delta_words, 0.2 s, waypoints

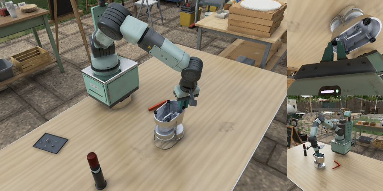R 144 639 733, -6 97 23, -96 0 -27, 17. Camera 848, -3 62 79, 100 5 0

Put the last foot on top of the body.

R down 3 close 16
